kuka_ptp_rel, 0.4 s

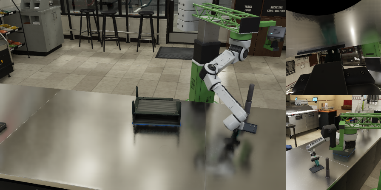R joints 67 85 -117 84 141 -91 56, 665 -167 21, -53 67 -53, -78 -62 0, 6. Torso joints 346. Base. Camera 1852 -1168 965, -85 26 -45, 30 95 -1

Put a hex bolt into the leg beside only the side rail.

PTP_REL {A1 2.13, A2 3.05, A3 1.77, A4 -0.47, A5 -1.64, A6 -1.84, A7 -1.18}
GRIP(0.2)
